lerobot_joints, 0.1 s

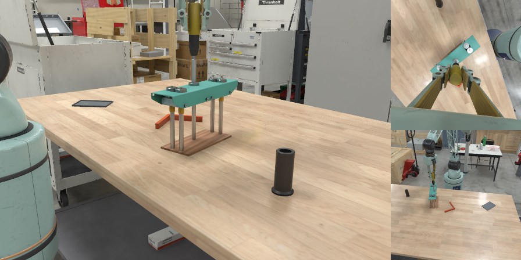R joints 48 7 117 0 56 107, 394 -397 351, 0 0 -100, -43 90 0, 34. Torso joints 6. Base. Camera -618 -777 371, 90 33 -30, 35 -94 0
{"j1.pos": 47.6, "j2.pos": 7.0, "j3.pos": 116.8, "j4.pos": 0.1, "j5.pos": 56.2, "j6.pos": 106.6, "grip.pos": 19, "t1.pos": 6.2, "forward.pos": 0.0, "left.pos": 0.0, "turn_left.pos": 0.0}

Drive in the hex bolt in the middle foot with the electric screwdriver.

{"j1.pos": 47.4, "j2.pos": 6.5, "j3.pos": 115.6, "j4.pos": 0.1, "j5.pos": 57.8, "j6.pos": 106.8, "grip.pos": 0, "t1.pos": 6.1, "forward.pos": 0.0, "left.pos": 0.0, "turn_left.pos": 0.0}
